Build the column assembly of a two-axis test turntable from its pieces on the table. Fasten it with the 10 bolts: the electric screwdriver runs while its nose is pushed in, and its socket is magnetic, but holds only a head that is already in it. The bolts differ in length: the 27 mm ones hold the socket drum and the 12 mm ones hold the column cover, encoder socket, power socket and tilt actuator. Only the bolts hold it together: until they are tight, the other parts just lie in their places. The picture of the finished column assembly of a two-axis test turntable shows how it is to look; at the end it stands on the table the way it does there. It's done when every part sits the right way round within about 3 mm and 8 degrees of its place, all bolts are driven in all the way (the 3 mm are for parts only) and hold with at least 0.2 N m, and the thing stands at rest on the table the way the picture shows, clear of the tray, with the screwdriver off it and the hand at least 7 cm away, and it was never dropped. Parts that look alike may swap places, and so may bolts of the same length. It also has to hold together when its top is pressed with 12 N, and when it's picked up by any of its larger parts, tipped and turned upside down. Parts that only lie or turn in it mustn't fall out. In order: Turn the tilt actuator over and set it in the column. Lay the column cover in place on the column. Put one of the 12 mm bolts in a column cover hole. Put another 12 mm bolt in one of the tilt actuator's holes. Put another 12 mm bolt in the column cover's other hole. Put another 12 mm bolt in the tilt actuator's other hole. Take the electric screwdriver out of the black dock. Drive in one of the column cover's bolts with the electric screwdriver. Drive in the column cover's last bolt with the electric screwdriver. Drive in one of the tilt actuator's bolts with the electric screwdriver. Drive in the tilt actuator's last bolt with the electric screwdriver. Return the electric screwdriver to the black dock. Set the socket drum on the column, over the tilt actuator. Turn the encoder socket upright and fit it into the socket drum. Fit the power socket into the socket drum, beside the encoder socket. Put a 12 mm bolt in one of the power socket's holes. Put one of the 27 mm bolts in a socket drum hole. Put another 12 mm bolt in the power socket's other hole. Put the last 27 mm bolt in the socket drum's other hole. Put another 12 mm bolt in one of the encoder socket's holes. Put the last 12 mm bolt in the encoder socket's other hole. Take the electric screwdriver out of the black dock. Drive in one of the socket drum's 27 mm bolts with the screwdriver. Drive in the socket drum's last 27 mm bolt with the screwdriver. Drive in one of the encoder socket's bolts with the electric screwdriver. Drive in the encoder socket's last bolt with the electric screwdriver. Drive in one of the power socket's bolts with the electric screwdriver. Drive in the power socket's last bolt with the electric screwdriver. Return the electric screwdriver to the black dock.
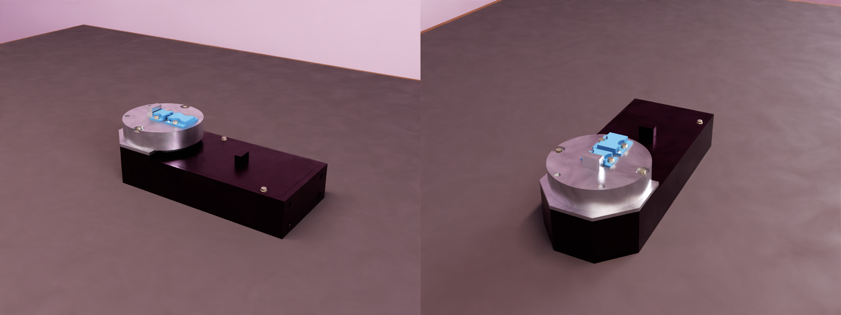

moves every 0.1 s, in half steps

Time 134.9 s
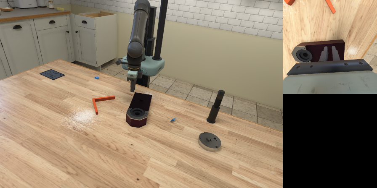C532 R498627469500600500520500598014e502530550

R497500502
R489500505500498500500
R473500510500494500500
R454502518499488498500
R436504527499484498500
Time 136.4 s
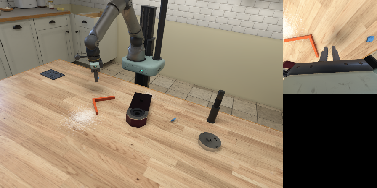C532 R439629495505600502473500596014e472525561

R413504543502480499500
R413500543500480497500
R411502544500478497500
R411506544502478499500
R412504542502480499500
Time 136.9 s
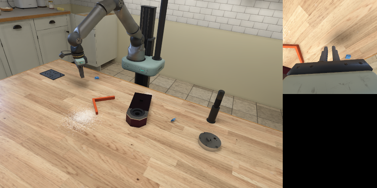C532 R414630508506600504453500589014e459528565

R410502540502480499500
R404504542502478499500
R404504542502478499500
R410504543500480497500
R413502543502480499500
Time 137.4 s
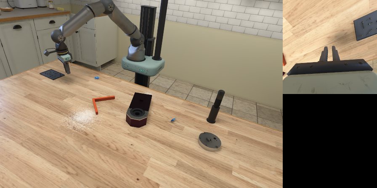C532 R388630520507600506436500577014e445535569

R408502544502480499500
R409504541502478499500
R413506540502478499500
R415506539502480499500
R411506537502480499500
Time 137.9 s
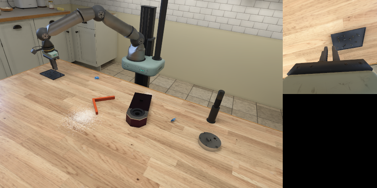C532 R363631532507599510422500562014e431547572

R415506537501480502500
R426506534501482502500
R442502525502486499500
R461504514502492499500
R480502507
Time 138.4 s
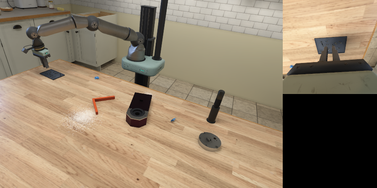C532 R346633539506599512414499552014e420564574

hold
hold
R500500500
hold
R500500500500498500500
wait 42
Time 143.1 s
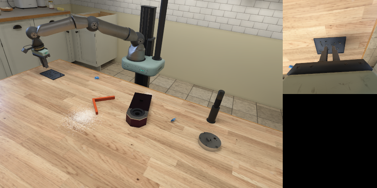C532 R346633539506599512414499551014e419565575

R500502503500496500500
R500504507497490500500
R503508518496476498500
R502512530495460496504
R503518542494446495500
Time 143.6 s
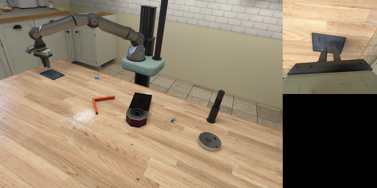C532 R346635544505599510404502528018e420560578

R506522550494436495497
R508524549495434494500
R506528545496438491500
R504528536497450492500
R504526526498466497500
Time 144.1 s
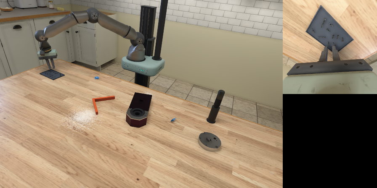C532 R346643556506599509404509474015e418554588

R504520512499482498500
R502516503
R500510500
R500504500500500500500
hold
hold
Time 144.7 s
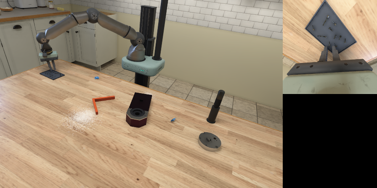C532 R347646557507599509405509469015e418554589

hold
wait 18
R500500500500500500495
R501504502
R501506502
R501506502500502500500
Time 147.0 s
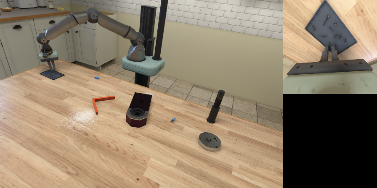C532 R347646558507599509405509469010e418554589

R502508499
R502508499
R500508500
R500508500
R500506500
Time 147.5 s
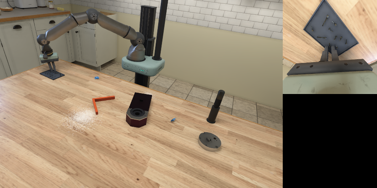C532 R347648557507599509405509469010e417555589

R500506500
hold
hold
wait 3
R500502500500500500490
hold
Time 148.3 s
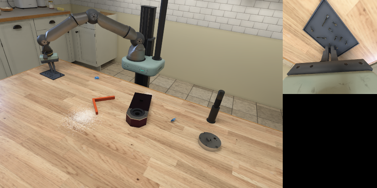C532 R347649557507599509405509469006e417556588

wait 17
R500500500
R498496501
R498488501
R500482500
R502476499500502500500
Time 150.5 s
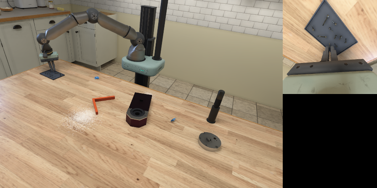C532 R347646558507599509405509470006e418555589

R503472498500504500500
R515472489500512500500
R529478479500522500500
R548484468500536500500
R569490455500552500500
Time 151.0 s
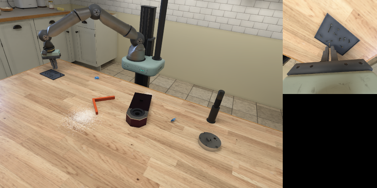C532 R356640552508599507401509493007e422548587

R577492447500560500500
R578494441500564500500
R577496439500566500500
R577494439500566500500
R577494439500564500500
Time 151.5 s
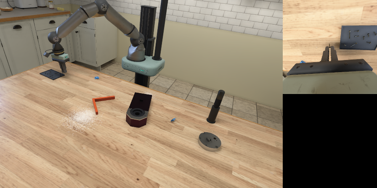C532 R379639535510599501415508553006e435537579

R574496439502562499500
R574498439503558498500
R578498441504550495500
R582496443506542491500
R583496445507536490500
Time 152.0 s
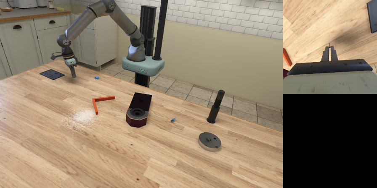C532 R402638518515599499451508587006e447533570

R583496445507532490500
R583496445506532488500
R584496442505532486500
R584494442504530485500
R584494442504530485500
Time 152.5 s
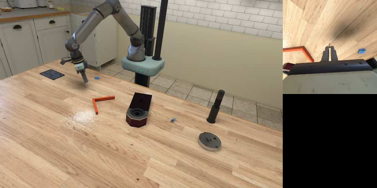C532 R426636501527596498481507598006e455533562

R581494441504532485500
R578496441502532486500
R578498441501530484500
R581496441500526480500
R581492444498522474500e499512488
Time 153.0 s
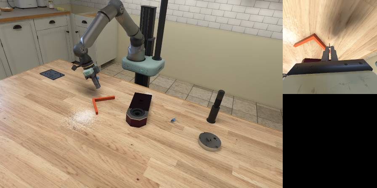C532 R448634484541591490510506599006e461535556

R580488447497514465500
R580488447494506457500
R585490446493500453500
R586488448494498447500
R583486447493496446500
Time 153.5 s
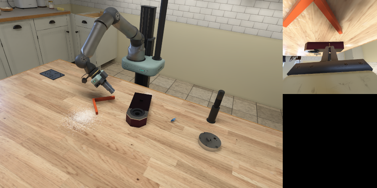C532 R471631469575565486516504599006e455546550

R579486448490496445500
R579486445493498446500
R578486444494498447500
R571488448493498453500
R557492459493498460500
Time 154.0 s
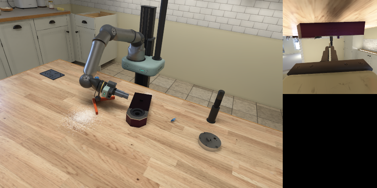C532 R491627455596522486514503599006e451569540

R536500471494498472500
R518512484498500484500
R510516493500502493500
R505518496
R502514499
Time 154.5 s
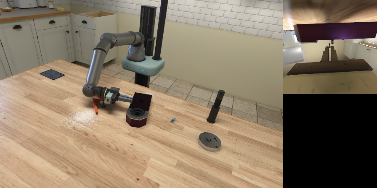C532 R495631452598511485514503599006e451581537

R498510501
hold
R500502500
hold
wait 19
R498504501
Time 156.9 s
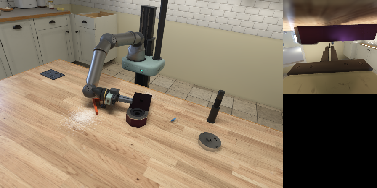C532 R495632452598511485514503599006e451582537

R497508502
R498510501
R500508500
R497506500
hold
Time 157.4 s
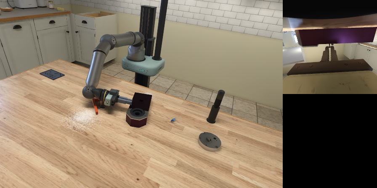C532 R494634452598511485514503599006e451583537

R499500498
R502500496
R504502499
R504502502
R501502504
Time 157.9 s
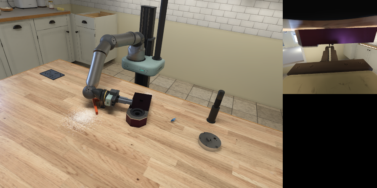C532 R495634452598511485515503599006e451583536

hold
R497502502
R496502501
R496502498
R498502497500500500500
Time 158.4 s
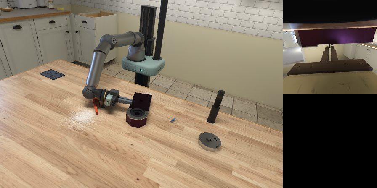C532 R494634452598511486514502599006e451583536

hold
R499502498
R500502500
hold
R498500501
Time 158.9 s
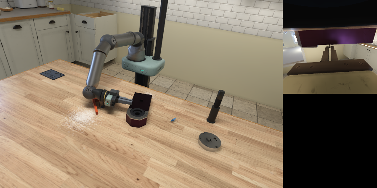C532 R494634452598511485514502599006e451584536

hold
R497502500
hold
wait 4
R498502501500500500514
R498502501500500500505
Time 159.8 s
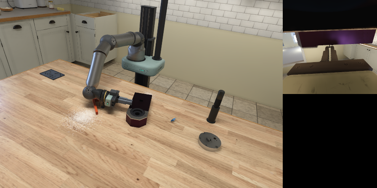C532 R494635452598511486514502599011e451584536

hold
hold
hold
hold
hold
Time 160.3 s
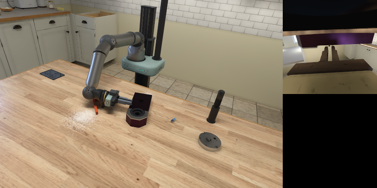C532 R494635452598511486514502599011e451584536

hold
hold
hold
hold
hold
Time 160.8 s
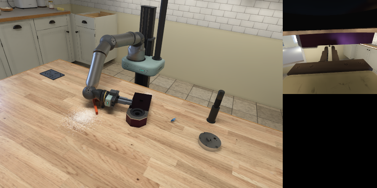C532 R494635452598511486514502599011e451584536

hold
hold
hold
hold
hold
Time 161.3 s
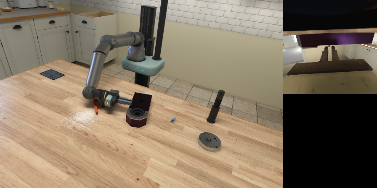C532 R494635452598511486514502599011e451584536

hold
hold
hold
hold
hold
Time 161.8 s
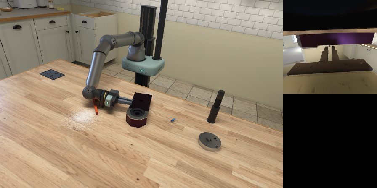C532 R494635452598511486514502599011e451584536

hold
hold
hold
hold
hold
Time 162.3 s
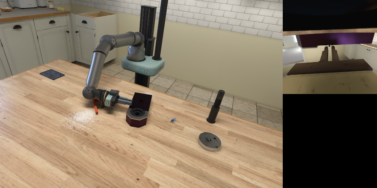C532 R494635452598511486514502599011e451584536

hold
hold
hold
hold
hold
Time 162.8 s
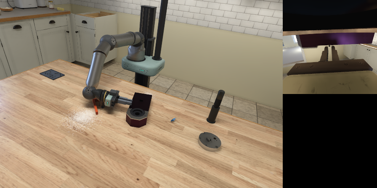C532 R494635452598511486514502599011e451584536

hold
hold
hold
hold
hold
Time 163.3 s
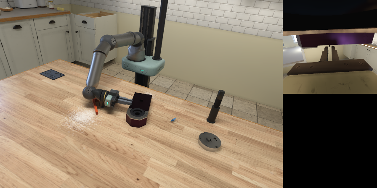C532 R494635452598511486514502599011e451584536

hold
hold
hold
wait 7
R500498500
R502496499
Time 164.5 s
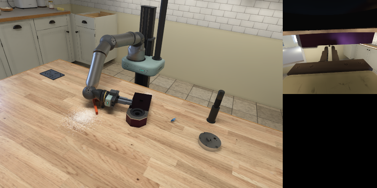C532 R494635452598511486514502599011e451584536

R502492499
R500484500
R500476500
R497472500501500502500
R494472502501500504504
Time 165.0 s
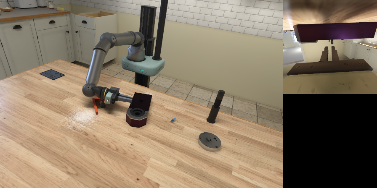C532 R494629452598511486514502599011e451580537

R481478514501500512500
R466488525502502520500
R450500536505502534500
R437510546507502544500
R421516552508502549500
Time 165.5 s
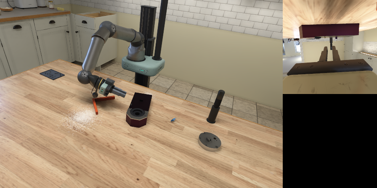C532 R484627460592536485515503599015e450562544

R413520553509502550500
R411518554509500553500
R414514555509500553500
R414514555508500551500
R412514556506500550500
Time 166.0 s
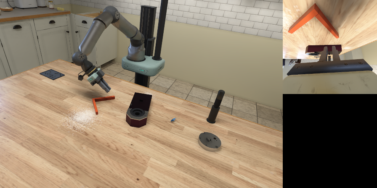C532 R460632475564576488516503599015e455543552

R412510556506496545500
R415508554507488540500
R417508555505480531500
R419508556503476525500
R418508554501472522500
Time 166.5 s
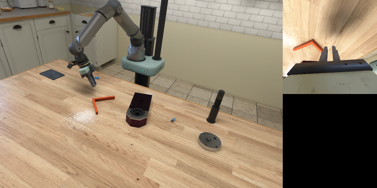C532 R437634491535594496502503600015e458535558

R418510554500470517500
R418510554500470517500
R419510556498470518500
R419510556497470517500
R415508554496470515500
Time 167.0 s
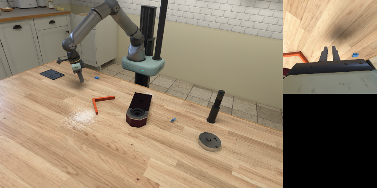C532 R414637507519598503473502596015e452535562

R413508550495470516500
R414506552493470517500
R416504551493468515500
R419502549494466512500
R426502544494458509500
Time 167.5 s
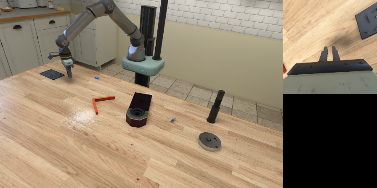C532 R390639522504600501444502583015e445534570

R436500541496450508500
R440504541496440505500
R443508541498434501500
R442508539500432500500
R441502538501430502500
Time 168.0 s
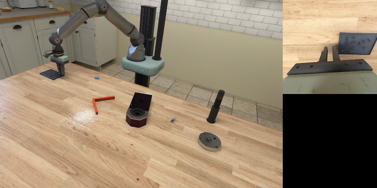C532 R372640534501600499407501538015e434538579

R440502541500430503500
R440502543498430501500
R441504545500432500500
R441504545500432500500
R440504541498430501500
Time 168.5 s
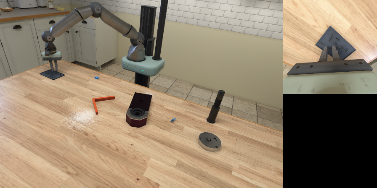C532 R354641546500600499404500472015e423545589

R442504539500430503500
R449508535501438502500
R455512530500448500500
R466516522500460500500
R479518515498474501500
